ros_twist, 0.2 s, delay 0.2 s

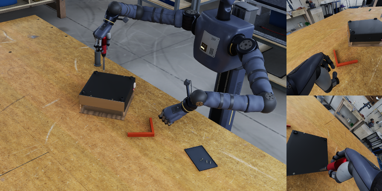R 613 -293 271, -8 -3 -100, 97 22 -9, 22, tips 16 29 124, 24 66 125, 6 66 124, -10 43 56, -22 42 51. L 548 229 116, -23 -38 -90, -94 34 9, 3, tips 18 -34 106, 18 -60 108, 6 -44 74, -10 -41 66, -22 -39 60. Base. Camera 1475 1273 1152, -49 -67 -55, -83 56 6

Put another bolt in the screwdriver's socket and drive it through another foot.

right_twist: {linear: {x: 0.000, y: 0.000, z: 0.000}, angular: {x: 0.00, y: 0.00, z: 0.00}}
right_gripper: {position: 0.007}
right_thumb: {thumb_x: 0.000, thumb_y: 0.000, thumb_z: 0.000}
right_index: {index_x: 0.000, index_y: 0.000, index_z: 0.000}
right_middle: {middle_x: 0.000, middle_y: 0.000, middle_z: 0.000}
right_ring: {ring_x: 0.000, ring_y: 0.000, ring_z: 0.000}
right_little: {little_x: 0.000, little_y: 0.000, little_z: 0.000}
left_twist: {linear: {x: -0.005, y: 0.069, z: -0.008}, angular: {x: 0.58, y: -0.32, z: 0.14}}
left_gripper: {position: 0.002}
left_thumb: {thumb_x: 0.000, thumb_y: 0.000, thumb_z: 0.000}
left_index: {index_x: 0.000, index_y: 0.000, index_z: 0.000}
left_middle: {middle_x: 0.000, middle_y: 0.000, middle_z: 0.000}
left_ring: {ring_x: 0.000, ring_y: 0.000, ring_z: 0.000}
left_little: {little_x: 0.000, little_y: 0.000, little_z: 0.000}
cmd_vel: {linear: {x: 0.000, y: 0.000}, angular: {z: 0.00}}
